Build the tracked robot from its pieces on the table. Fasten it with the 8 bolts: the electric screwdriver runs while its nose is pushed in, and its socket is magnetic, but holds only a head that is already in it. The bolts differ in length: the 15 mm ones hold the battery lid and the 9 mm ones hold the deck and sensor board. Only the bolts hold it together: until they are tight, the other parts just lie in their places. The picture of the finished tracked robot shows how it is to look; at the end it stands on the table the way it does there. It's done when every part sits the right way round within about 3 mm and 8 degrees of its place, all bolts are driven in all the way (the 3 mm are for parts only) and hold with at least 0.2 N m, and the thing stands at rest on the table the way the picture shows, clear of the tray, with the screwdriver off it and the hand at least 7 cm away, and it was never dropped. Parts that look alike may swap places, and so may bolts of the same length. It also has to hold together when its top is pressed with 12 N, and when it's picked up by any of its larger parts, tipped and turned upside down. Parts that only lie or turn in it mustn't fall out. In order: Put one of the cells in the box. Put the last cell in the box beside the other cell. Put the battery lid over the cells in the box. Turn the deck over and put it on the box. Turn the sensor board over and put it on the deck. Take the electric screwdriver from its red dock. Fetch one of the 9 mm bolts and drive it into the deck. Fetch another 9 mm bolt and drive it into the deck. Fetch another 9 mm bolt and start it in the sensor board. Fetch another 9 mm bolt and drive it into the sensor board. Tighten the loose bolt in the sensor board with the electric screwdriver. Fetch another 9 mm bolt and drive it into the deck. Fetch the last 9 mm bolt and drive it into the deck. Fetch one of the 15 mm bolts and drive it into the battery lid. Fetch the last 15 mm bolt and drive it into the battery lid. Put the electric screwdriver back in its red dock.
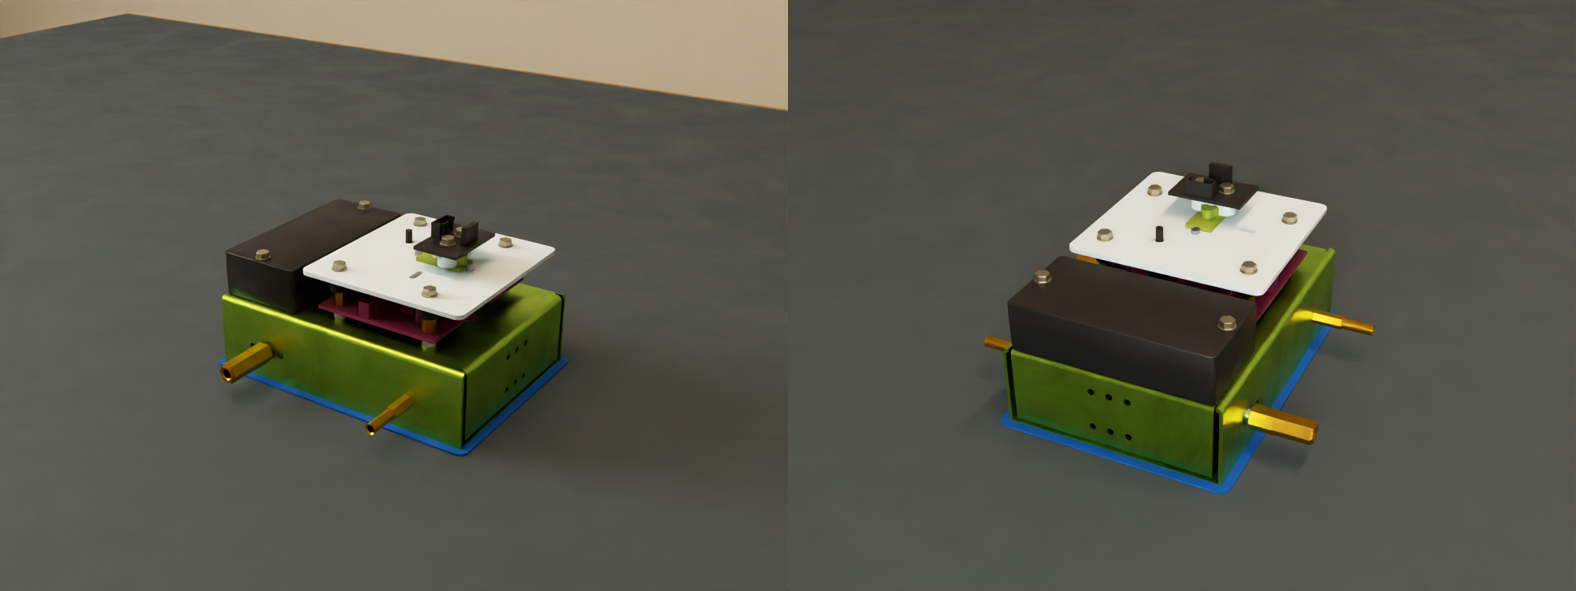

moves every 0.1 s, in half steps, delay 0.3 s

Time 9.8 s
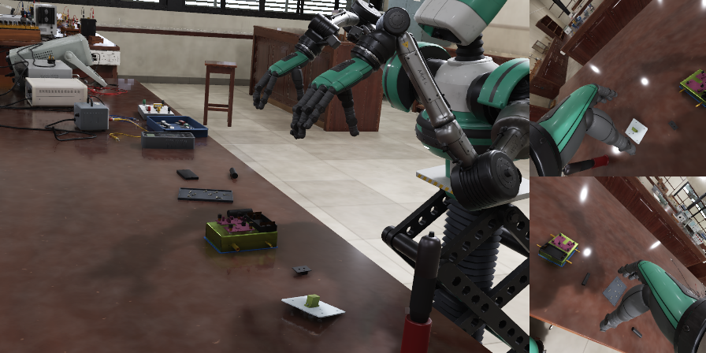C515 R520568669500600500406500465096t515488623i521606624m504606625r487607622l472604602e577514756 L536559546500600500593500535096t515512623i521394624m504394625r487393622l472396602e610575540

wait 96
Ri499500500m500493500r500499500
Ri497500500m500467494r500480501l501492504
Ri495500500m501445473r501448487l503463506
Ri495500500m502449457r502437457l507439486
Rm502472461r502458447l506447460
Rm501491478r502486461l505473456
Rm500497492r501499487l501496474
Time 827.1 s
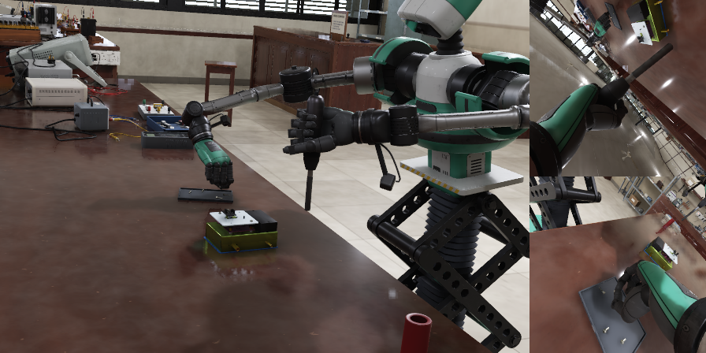C515 R484632684507600500565495424000t518541606i519553608m507544568r490542561l479540554e533562735 L517566549404510472526482405000t535436603i520461566m505461566r490466562l478467559e651540543

hold
Lr499493492
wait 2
Li501493494l500493490
Lr500493493
hold
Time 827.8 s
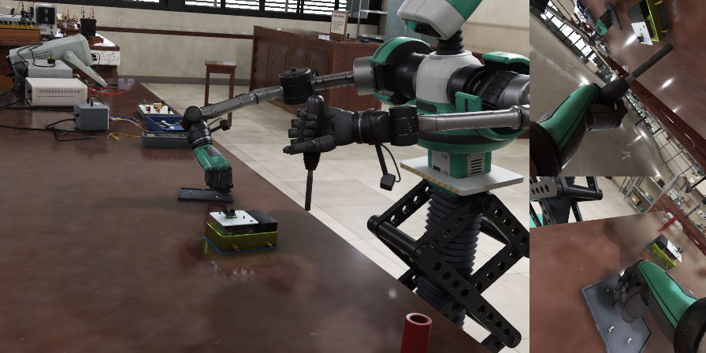C515 R484634684507600501565496424000t518541606i519553608m507544568r490542561l479540554e533564734 L517566549404510472526482405000t535436603i520461566m505461566r490466562l478467559e651540543

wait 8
Lr499493493
hold
Ll500493491
hold
hold
Lr498493492
hold
hold
hold
Lm501494490
Lr499493493
hold
hold
hold
Lm500494490
hold
hold
Lm499494490r500493493
hold
hold
hold
hold
hold
Lr499493493
hold
hold
hold
hold
hold
Lm500494489
hold
hold
Lr498493493l499493492
hold
hold
hold
Ll500493491
hold
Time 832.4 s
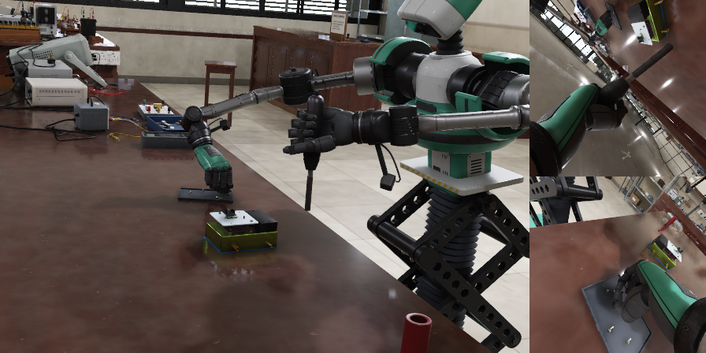C515 R484634684507600501565496424000t518541606i519553608m507544568r490542561l479540554e533564734 L517566549404510472526482405000t535436603i520461566m505461566r490466562l478467559e651540543

Lr499493492
hold
Lr500493492
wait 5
Rt500502499
Lm501494490
hold
Ll500493490
Lr499493493
hold
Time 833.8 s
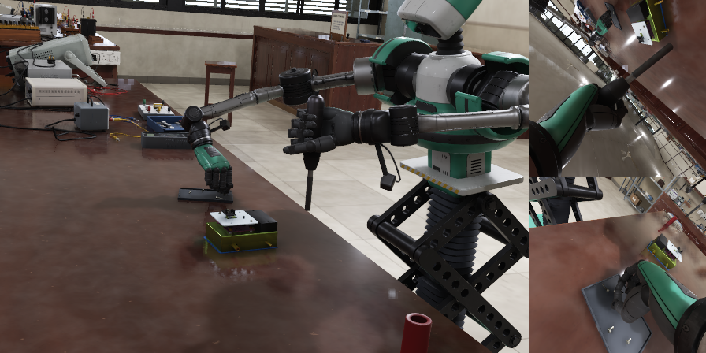C515 R484634684507600501565496424000t517541606i519553608m507544568r490542561l479540554e533564734 L517566549404510472526482405000t535436603i520461566m506461566r491466562l478467559e651540543

Lm500494490
hold
hold
Lm499494489
hold
Lr498493493
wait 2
R500498500500504497500
R497498500500512494500
R494498500500520489500 Lr499493493
R494498500501524486500
R493498501501526486500
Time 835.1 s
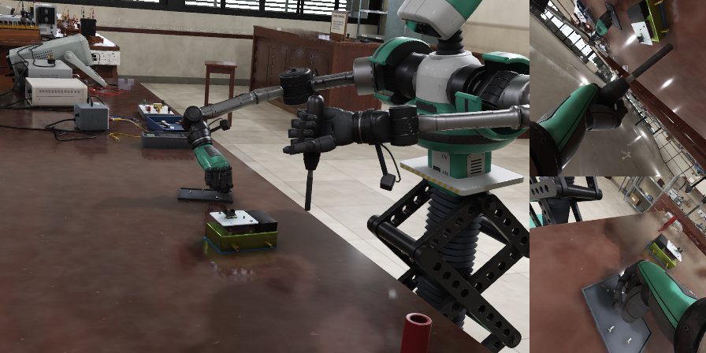C515 R484634684507600501564496423000t517541606i519553608m507544568r490542561l479540554e533564733 L517566549404510472526482405000t535436603i520461566m505461566r490466562l478467559e651540543

R493498501502528487500
R493498501502528487500 Lr500493493
R491498503499528487500
R492498500499528487500 Lm500494490l500493491
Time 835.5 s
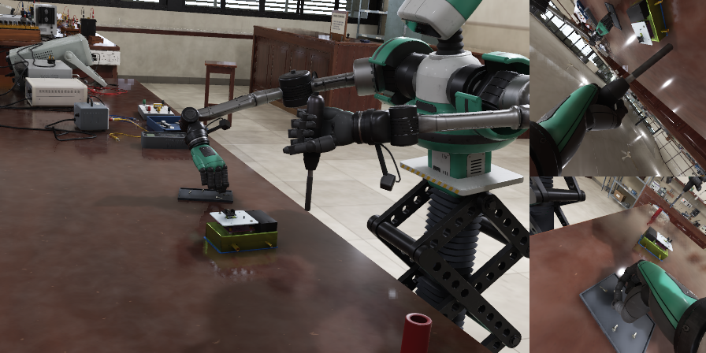C515 R483634684517599499550491414000t517541606i519553608m507544568r490542561l479540554e533565731 L517566549404510472526482405000t535436603i520461566m505461566r490466562l478467559e651540543

R491498503501526486500
R493498501501526486500
R493498501501528486500
R491498503501528486500
